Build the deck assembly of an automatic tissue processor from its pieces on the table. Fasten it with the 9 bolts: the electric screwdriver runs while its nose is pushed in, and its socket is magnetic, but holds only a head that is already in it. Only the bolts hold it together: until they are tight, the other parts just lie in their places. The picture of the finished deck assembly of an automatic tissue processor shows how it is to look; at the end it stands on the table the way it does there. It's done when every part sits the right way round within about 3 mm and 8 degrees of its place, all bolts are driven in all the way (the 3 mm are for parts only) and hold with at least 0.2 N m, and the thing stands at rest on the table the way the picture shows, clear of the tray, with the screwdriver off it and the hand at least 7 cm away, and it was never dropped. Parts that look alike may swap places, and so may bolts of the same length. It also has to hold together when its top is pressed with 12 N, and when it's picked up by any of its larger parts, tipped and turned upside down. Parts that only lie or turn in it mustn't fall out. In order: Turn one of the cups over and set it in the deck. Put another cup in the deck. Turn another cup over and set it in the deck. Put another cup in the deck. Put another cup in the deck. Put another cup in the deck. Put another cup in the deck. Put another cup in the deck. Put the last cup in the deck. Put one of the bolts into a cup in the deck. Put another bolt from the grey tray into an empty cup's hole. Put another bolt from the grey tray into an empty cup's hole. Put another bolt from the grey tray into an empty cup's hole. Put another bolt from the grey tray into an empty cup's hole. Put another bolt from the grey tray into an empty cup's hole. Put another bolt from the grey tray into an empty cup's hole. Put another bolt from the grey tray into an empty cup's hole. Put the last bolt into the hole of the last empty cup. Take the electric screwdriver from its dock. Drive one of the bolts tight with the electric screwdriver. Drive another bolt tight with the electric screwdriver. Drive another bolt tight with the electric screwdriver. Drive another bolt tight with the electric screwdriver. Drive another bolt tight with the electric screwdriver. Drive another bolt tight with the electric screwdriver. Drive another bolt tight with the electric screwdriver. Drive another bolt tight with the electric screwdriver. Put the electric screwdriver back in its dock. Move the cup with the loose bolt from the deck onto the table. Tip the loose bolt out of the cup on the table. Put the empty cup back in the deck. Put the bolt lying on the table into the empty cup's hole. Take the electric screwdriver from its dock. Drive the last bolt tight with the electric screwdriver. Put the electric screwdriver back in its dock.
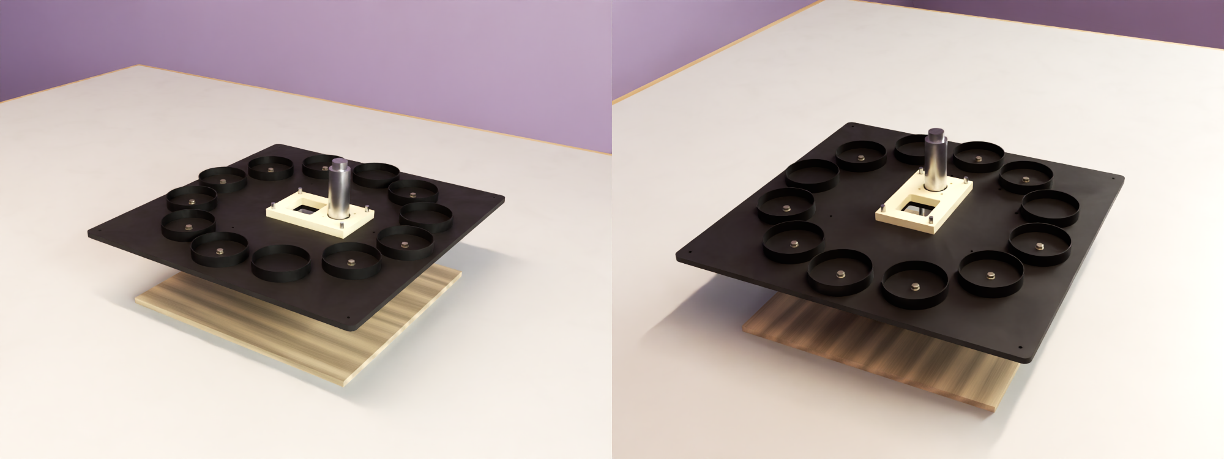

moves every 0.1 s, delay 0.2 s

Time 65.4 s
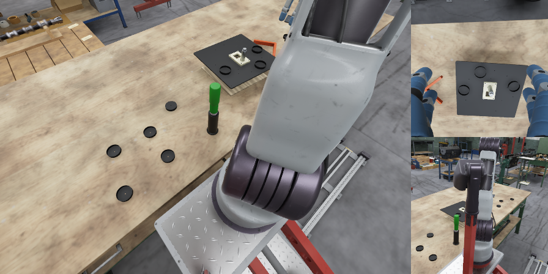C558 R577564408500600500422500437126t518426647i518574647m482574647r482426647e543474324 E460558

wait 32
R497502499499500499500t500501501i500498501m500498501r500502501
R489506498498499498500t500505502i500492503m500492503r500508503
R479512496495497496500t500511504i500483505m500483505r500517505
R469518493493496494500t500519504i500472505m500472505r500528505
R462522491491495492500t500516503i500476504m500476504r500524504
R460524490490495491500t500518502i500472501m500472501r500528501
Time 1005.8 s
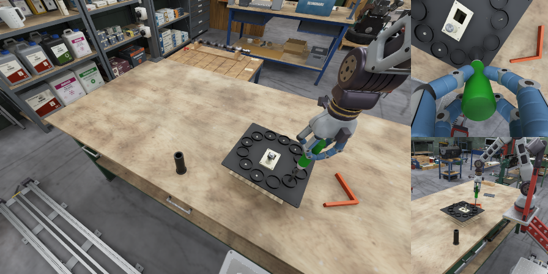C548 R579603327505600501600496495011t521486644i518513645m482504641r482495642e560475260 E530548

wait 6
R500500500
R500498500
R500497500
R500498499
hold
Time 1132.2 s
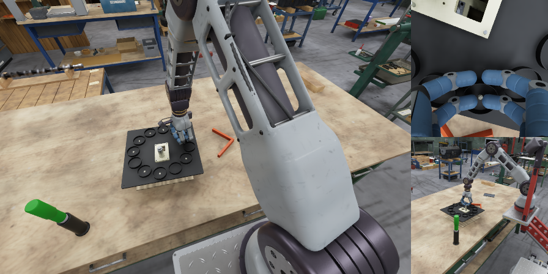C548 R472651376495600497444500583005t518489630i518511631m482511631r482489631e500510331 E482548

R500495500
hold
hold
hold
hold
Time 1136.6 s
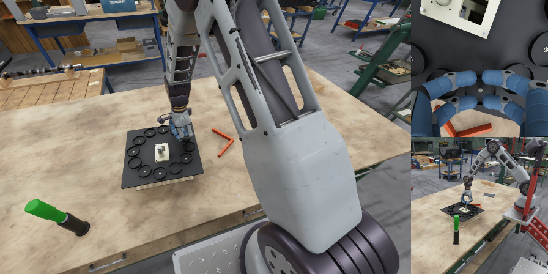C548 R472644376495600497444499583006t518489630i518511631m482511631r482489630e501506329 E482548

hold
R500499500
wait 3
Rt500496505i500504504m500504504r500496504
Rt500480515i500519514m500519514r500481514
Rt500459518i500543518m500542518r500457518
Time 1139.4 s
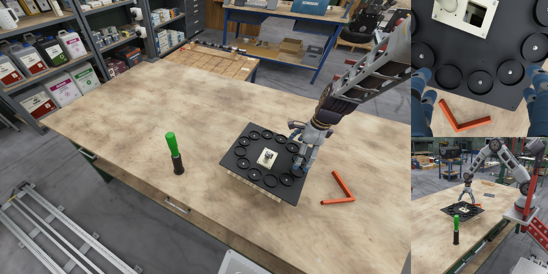C547 R592636357495600502523500597126t518426646i518573647m482574647r482426646e577499300 E529548

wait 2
Rt500501501m500499500r500501500
R496496500t500505501i500497500m500496500r500504500
R491490500t500506502i500493502m500493502r500507502
R482481500500499499500t500516504i500478506m500478506r500522506
R473473499499498499500t500529504i500457504m500457504r500543504
R467467499499498500500t500528503i500458502m500458502r500542502
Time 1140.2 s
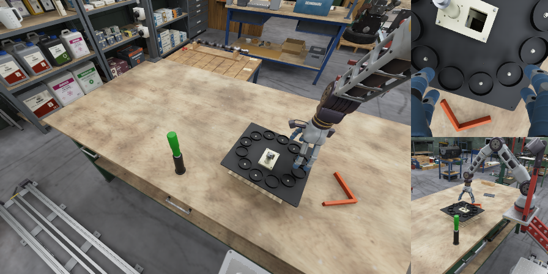C548 R590634352495600502524499597122t518431648i518569648m482569647r482431647e575499294 E529548

R467465501500498500500t500530498i500454493m500454493r500546493
R466466501500498500500t500516496i500478493m500479493r500521493
R464467500499498500500t500498495i500514496m500514496r500486496
R462469501499498500500t500488497i500528499m500528499r500472499
R461471502500497500500t500489499i500524501m500524501r500476501
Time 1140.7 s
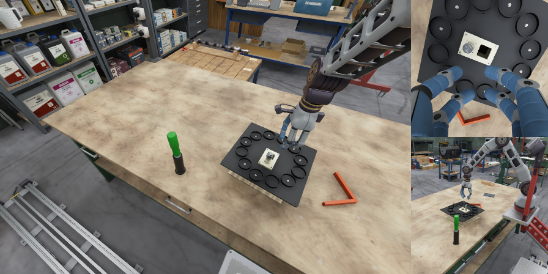C548 R573617352496600501520499598028t518470649i518514646m482514646r482486646e564489286 E529548

R459475502500497500500t500510500i500497500m500497500r500503500
R456479501500498500500t500507500i500497500m500497500r500503500
R454483501500498500500t500496500i500505500m500505500r500495500
R454487501500497500500t500491500i500508500m500508500r500492500
R453491501499497500500t500499500i500502500m500501500r500499500
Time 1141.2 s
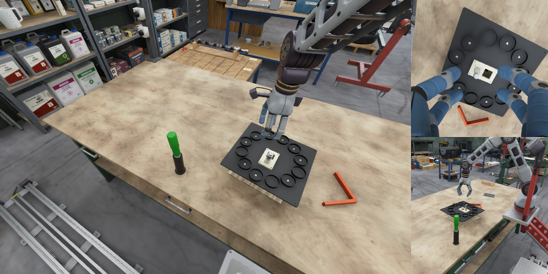C548 R551603353497600501516500599051t518467647i518533647m482533647r482467647e553483278 E529548

R452494499499497499500t500500499i500501499m500501499r500499499
R452498499500497499500t500497500i500504500m500504500r500496500
R451501501500497500500t500497500i500502500m500503500r500497500
R451502503500497500500t500498500i500502500m500502500r500498500
R450502502500497500500m500501500r500499500
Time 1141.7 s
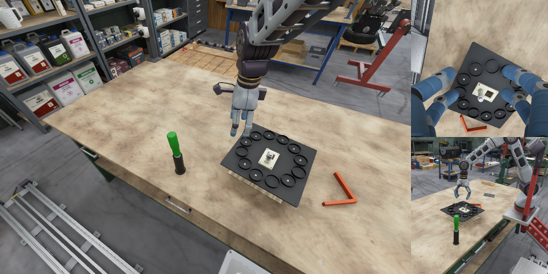C548 R525600353498600500510500599067t518459647i518541647m482541647r482459647e542482277 E529548

R450502500t500497500i500503500m500503500r500497500
R450504499500498500500t501500500i500500499m500500499r500500499
R451504499500497500500t500501500m500499500r500501500
R452504500500497500500t500501500i500500499m500499500r500501500
R452504501500497500500t500503500i500497500m500497500r500503500
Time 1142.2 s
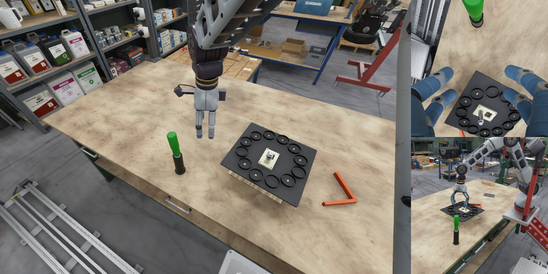C548 R499601353499600500506500600070t518457647i518543647m482543646r482457646e529486279 E529548

R452505501500497500500t500504500i500494500m500494500r500506500
R459504500500497500500t500513499i500481498m500481498r500519498
R470502500t500524495i500467492m500467492r500533492
R483501500t500499500i500502500m500502500r500498500
Ri500513502
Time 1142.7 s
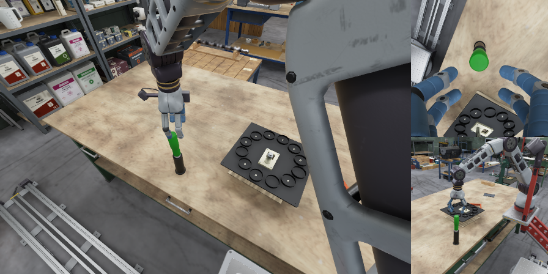C548 R475603353500600500500500600049t518466646i518531645m482531646r482469646e517493282 E529548

hold
hold
R500500500
hold
hold
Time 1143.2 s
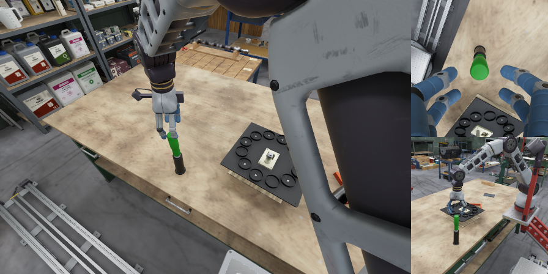C548 R472603353500600500500500600060t518462647i518538646m482537646r482463646e514494283 E529548

hold
R500507500
R500516500
R500524500
R500528500t500501500i500499500m500499500r500501500
R500528500t500503500i500496500m500496500r500504500
R500527500t500508499i500489499m500489499r500511499
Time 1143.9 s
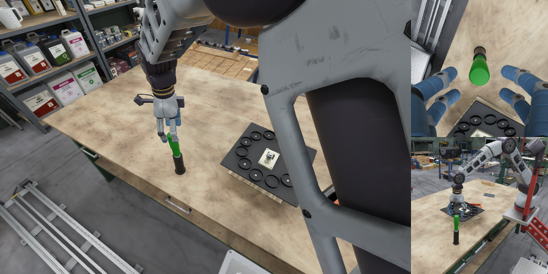C548 R472609354500600500500500600060t518462647i518538646m482537646r482463646e513496285 E529548

R500522500t500518496i500474494m500475494r500525494
R500517500t500526492i500464488m500465488r500535488
R500510500t500522494i500471490m500471490r500529490
R500507500t500492504i500513505m500513505r500487505
Rt500487505i500518507m500521508r500481507
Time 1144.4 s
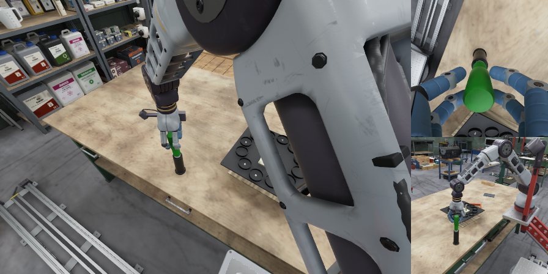C548 R472622354500600500500500600020t518480643i518516642m482515642r482485642e510501289 E529548

R501506499t500485505i500521507m500525508r500478507
Rt500494501i500509502m500510502r500490502
Rt500502500i500497500m500498500r500502500
Rt500507499i500492499m500492499r500507499
Ri500493499
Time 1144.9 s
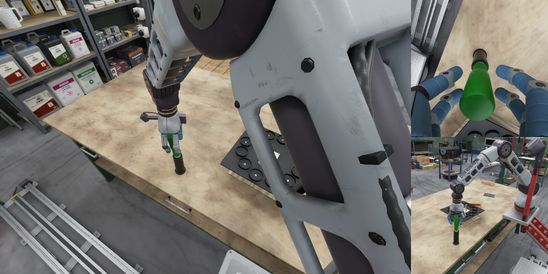C548 R472624353500600500500500600047t518469648i518532648m482532648r482468648e510502290 E529548

Rt500503499m500496499r500504499
Rt500509497i500486495m500486495r500514496
Rt500516495i500477492m500477492r500523492
Rt500517494i500475490m500475490r500525490
Rt500521490i500470484m500472485r500528485
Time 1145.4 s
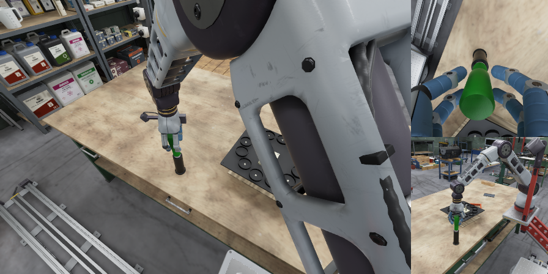C548 R472624353500600500500500600029t518477646i518522646m482522646r482477646e510502290 E529548

Rt500526486i500464477m500467479r500534478
Ri500464477r500534478
hold
hold
hold
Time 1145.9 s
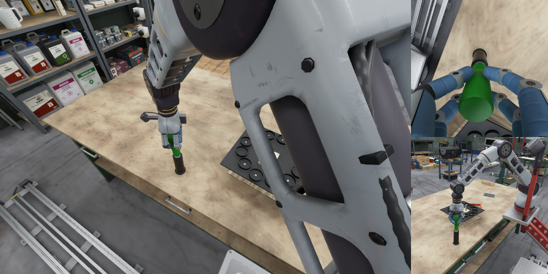C548 R472624354500600500500500600011t520486644i518513643m482509642r482488643e510502290 E529548

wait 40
R500499500
R500492500
R500483499500500500500
R499472500
R499467501i500464476m500469478
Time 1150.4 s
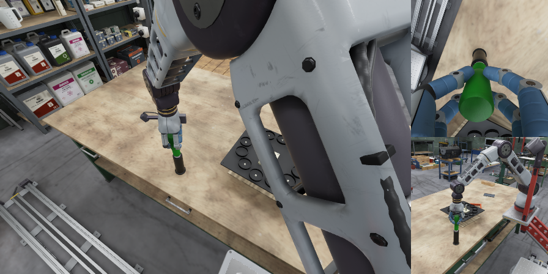C548 R472623354500600500500500600011t520486643i518513643m482509643r482488643e510502290 E529548

R499464501
R499464501
R500464500
R501465500
R509467499
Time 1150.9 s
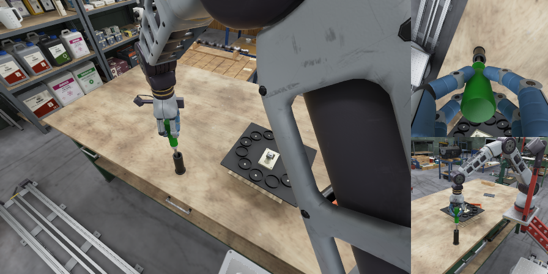C548 R472606354500600500500500600010t520487643i518513643m482509643r482488643e513495284 E529548

R520472499
R534477499
R544482499499500501500
R550484499
R550486499
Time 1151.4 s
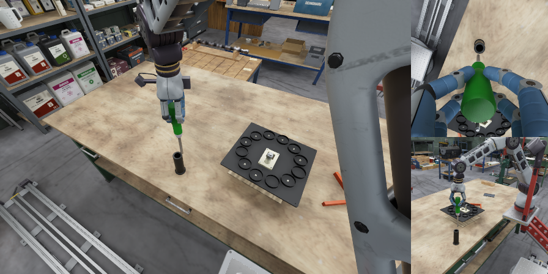C548 R480591353500600500500500600010t520487643i518513643m482509643r482488643e521488278 E529548

R550486499
R552487500
R552490500499500500500
R552493501
R552495500500500500500
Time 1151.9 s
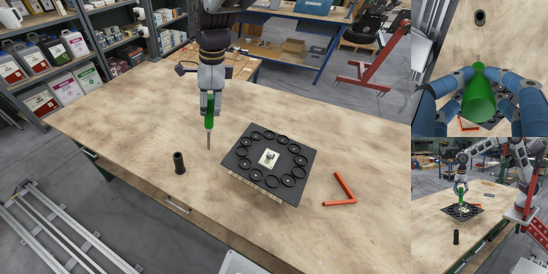C548 R507584353499600500500500600010t520487643i518513643m482509643r482488643e534481272 E529548

R552496499500500501500
R552498498t498522488m500468477
R552499498
R551501498
R552503499499500500500
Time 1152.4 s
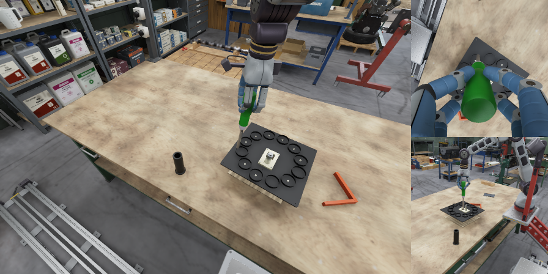C548 R535581352497600499500501600010t520487643i518513643m482509643r482488643e546478268 E529548

R552505500
R551508501
R551511501500500500500
R552513501
R550516501500500500500
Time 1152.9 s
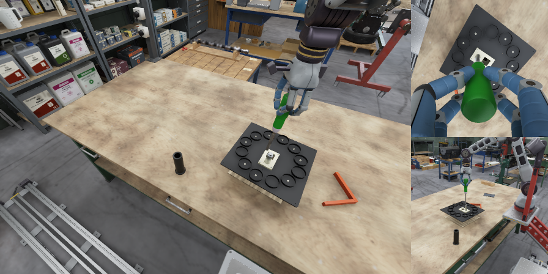C548 R562584352496600498500502600010t520487643i518513643m482509643r482488643e556478270 E529548

R548520500
R547521499499500500500
R547520499
R539517499500500500500
R528512499
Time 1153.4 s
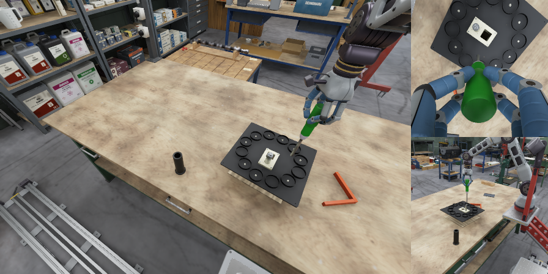C548 R589594352495600498500502600010t520487643i518513643m482509643r482488643e567483276 E529548

R514505499
R505501500
R500499500
hold
hold
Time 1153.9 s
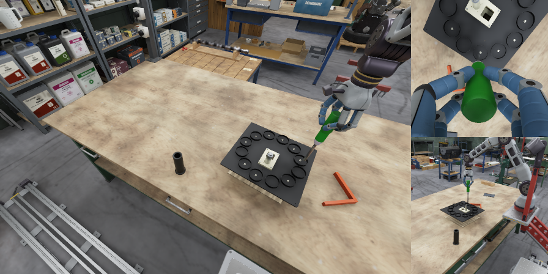C548 R602599352495600498500502600010t520487643i518513643m482509643r482488643e574487279 E529548

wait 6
R498499501500500499500
R494498502500500496500
R490498502500500494500
R487498502500500492500
R485499503499500491500
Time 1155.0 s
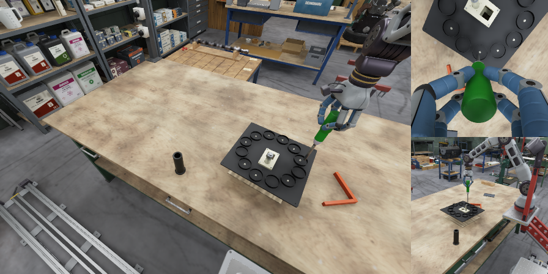C548 R601599352498600498500502600010t520487643i518513643m482509643r482488643e573486279 E529548

R484499502499500491500
R487500503500500492500
R489500503501500493500
R493501502500499495500
Rt499522489m500468476
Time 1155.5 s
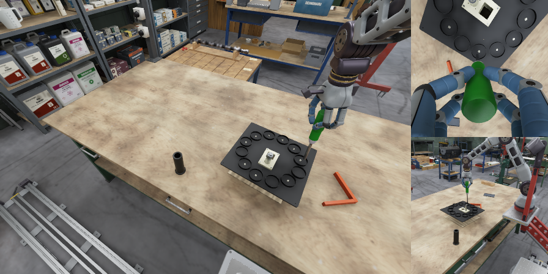C548 R594599353513599497500503600010t520487643i518513643m482509643r482488643e566485279 E529548

R499499500500500500500
hold
R500499500
Ri500463475
hold
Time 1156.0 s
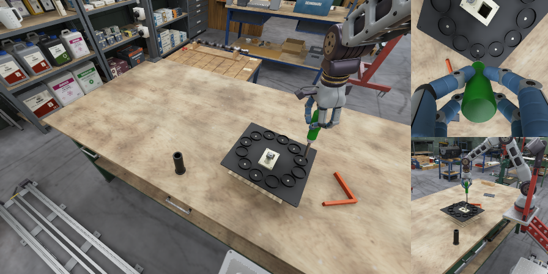C548 R592600354517598497500503600010t520487643i518513643m482508643r482488643e564485279 E529548

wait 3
R499499501t498523487i500464477m500469479
R499500502499500500500
R498501503498501500500
R497502504497501501500i500464476m500469478
R497503505497500501500
R498503504
R498503503499501500500
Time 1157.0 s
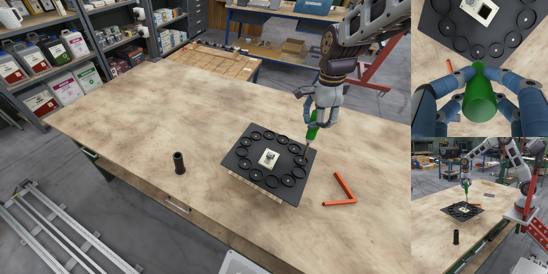C548 R591600355517598495501505600009t520488643i518513644m482509643r482489643e564486282 E529548

R499501501499501500500
R499500501
hold
hold
hold
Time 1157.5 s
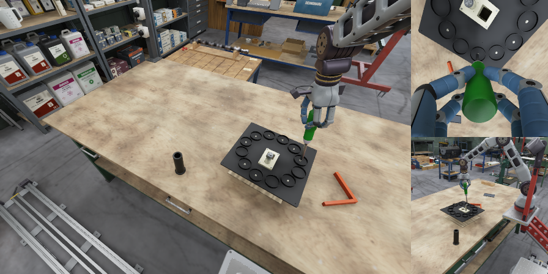C548 R590602356516598492501508600009t520488643i518513644m482509643r482489643e564488284 E529548

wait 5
R500500500
hold
R500500501
R500500501
R500501500
hold
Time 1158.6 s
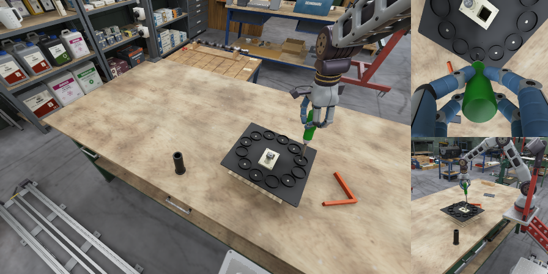C548 R590602357516598492501508600009t520488643i518513644m482509643r482489643e564488285 E529548

R500500500
R500500500
R500501500
hold
R500500500
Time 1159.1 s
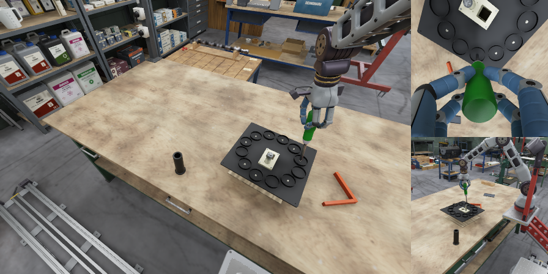C548 R590603357516598492501508600009t520488643i518513644m482509643r482489643e564488285 E529548

R500500500
hold
hold
R500500500
hold
hold
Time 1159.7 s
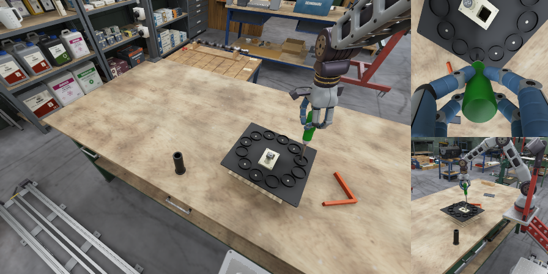C548 R590603357516598492501508600009t520488643i518513644m482508643r482489643e564489285 E529548

R500500500
hold
hold
hold
hold
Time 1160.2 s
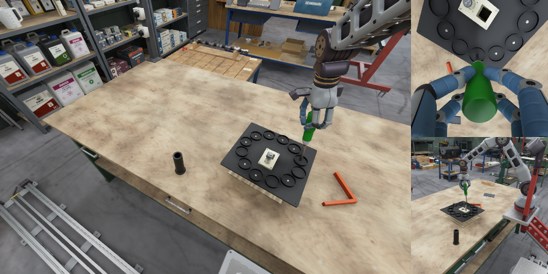C548 R590604357516598492501508600009t520488643i518513644m482509643r482489643e564489285 E529548

hold
hold
hold
R500500500
hold
R500500500
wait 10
R500501500
hold
hold
R500500499
R504499497501500503500
R509498494503500506500
R513498492505500507500
R512499491505500506500
R511500492504500506500
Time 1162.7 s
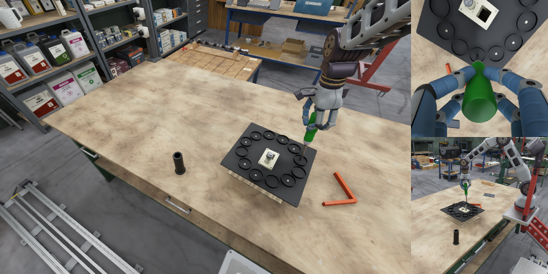C548 R593603355511599495501505600009t520488643i518513644m482508643r482489643e566488284 E529548

R509500493503500505500
R508500495503500504500
R507500496502500504500
R505500497501500503500
R503500498501500502500
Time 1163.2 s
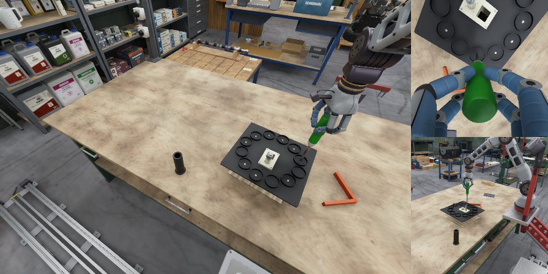C548 R598603352502600503501497600009t520488643i518513644m482508643r482489643e570485278 E529548

hold
hold
hold
hold
hold
hold
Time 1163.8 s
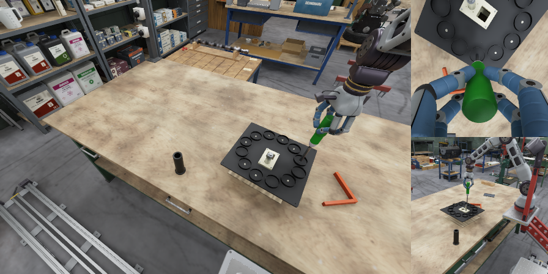C548 R599603351499600504501496600009t520488643i518513644m482508643r482489643e572485277 E529548

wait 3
R500499499
R500498499
Rt498522487
R501498500
hold
hold
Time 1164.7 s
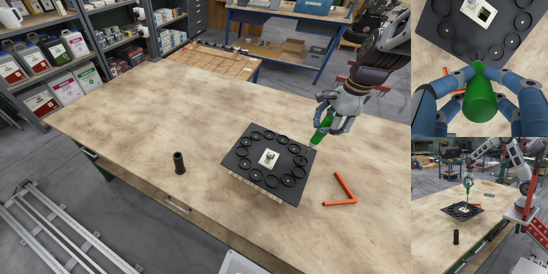C548 R599603351499600504501496600009t520488643i518513644m482508643r482489643e572485277 E529548

R500500500
R500501500
R500501500
R500501500
Rt498522488
hold
R500500500
hold
hold
R500499500
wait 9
R500498500
R500498501
R501499503
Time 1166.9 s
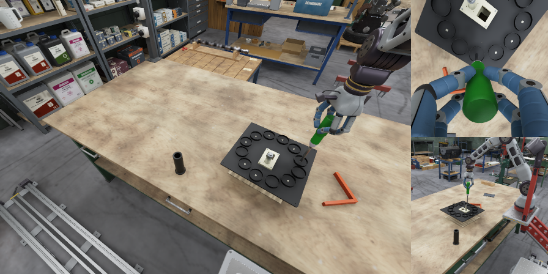C548 R599603351499600504501496600009t520488643i518513644m482508643r482489643e572485277 E529548

hold
hold
R500499500
R500501500
hold
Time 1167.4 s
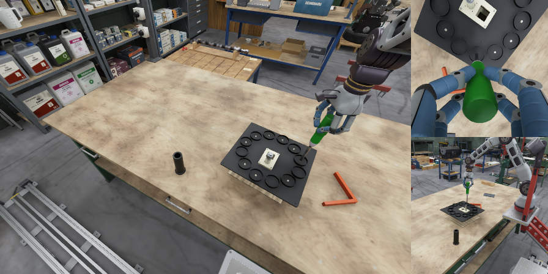C548 R599603352499600504501496600009t520488643i518513644m482508643r482489643e572485278 E529548

R500501500
hold
hold
R500500499
hold
R500500500
hold
hold
Rt498521488
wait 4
R500499500
hold
R500498500
hold
R499498500
hold
hold
